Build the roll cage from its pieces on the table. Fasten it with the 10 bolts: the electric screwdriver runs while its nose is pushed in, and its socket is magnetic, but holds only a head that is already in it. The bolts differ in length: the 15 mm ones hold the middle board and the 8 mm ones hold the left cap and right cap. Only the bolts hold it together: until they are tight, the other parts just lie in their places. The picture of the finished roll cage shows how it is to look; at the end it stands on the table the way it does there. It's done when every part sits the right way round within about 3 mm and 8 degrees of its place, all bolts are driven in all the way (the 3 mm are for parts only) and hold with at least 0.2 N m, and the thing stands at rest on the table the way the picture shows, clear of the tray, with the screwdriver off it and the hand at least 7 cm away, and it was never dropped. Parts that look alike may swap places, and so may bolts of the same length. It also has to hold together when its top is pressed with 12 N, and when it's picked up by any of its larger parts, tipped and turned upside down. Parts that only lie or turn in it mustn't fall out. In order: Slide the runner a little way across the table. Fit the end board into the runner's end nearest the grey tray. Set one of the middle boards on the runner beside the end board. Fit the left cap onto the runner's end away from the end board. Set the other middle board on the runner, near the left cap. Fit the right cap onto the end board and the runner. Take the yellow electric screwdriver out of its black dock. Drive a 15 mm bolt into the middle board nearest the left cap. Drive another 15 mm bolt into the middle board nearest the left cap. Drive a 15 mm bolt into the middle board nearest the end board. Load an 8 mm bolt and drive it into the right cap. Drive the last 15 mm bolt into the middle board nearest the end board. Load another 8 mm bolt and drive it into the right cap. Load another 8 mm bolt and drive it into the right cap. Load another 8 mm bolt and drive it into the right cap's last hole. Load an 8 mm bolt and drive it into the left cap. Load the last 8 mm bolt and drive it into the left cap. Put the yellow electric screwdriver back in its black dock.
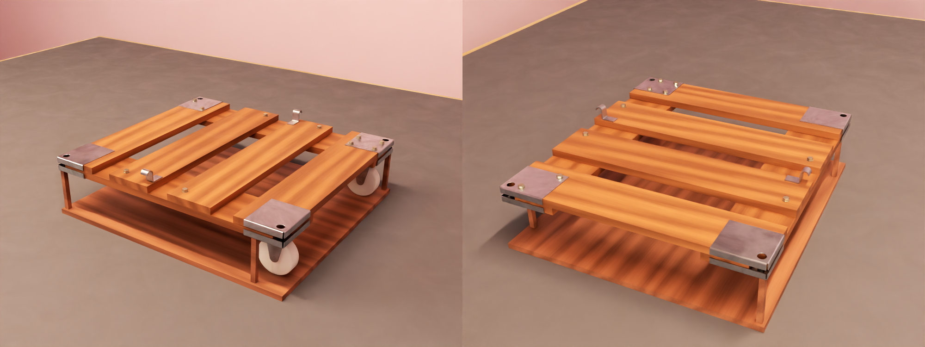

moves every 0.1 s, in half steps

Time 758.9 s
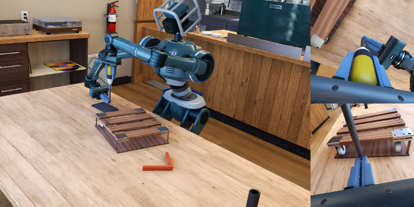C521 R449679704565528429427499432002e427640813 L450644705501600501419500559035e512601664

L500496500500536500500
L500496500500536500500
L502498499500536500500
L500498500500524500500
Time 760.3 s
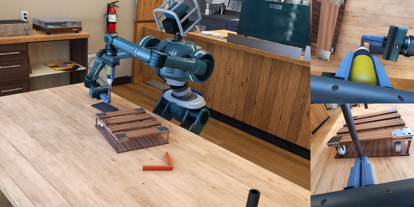C521 R449679704565528429427499432002e428640813 L450644705501600500441500581035e511601664

L500504500
hold
hold
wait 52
L500498500
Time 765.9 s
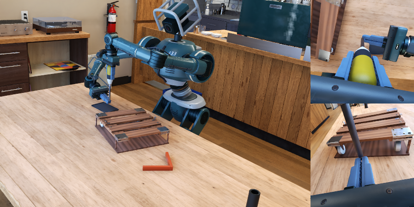C521 R449679704565528429427499432002e427640813 L450644705501600500441500581035e511601664

L500496500
L500494500
hold
L500496500
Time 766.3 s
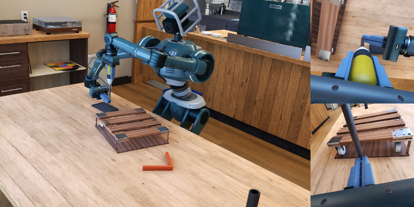C521 R449679704565528429427499432002e427640813 L450643705501600500441500581035e511601664

hold
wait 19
L502500499
hold
L502502499
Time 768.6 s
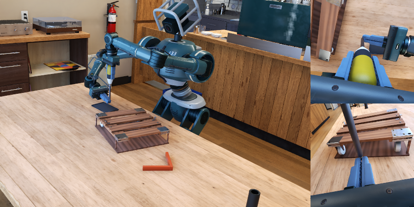C521 R449679704565528429427499432002e428640813 L450643704501600500442500581035e511601664

L499502498
L499502498
L500502500
L502502501500492500500
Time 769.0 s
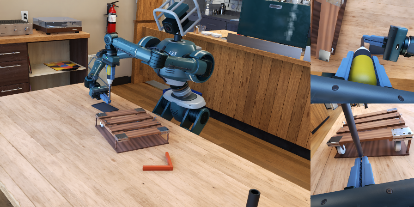C521 R449680704565528429426499432002e427640813 L450644704501600501441500581035e511601664

L502502501500478500500
L501500502500470500500
L499500502500468500500
L498502501500468500500
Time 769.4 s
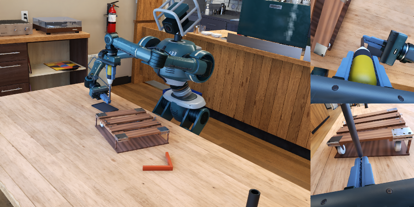C521 R449679704565528429427499432002e427640813 L450644705501600500427500569035e512601664

L498502501500466500500
L500500500500466500500
L500500500500468500500
L502500499500468500500
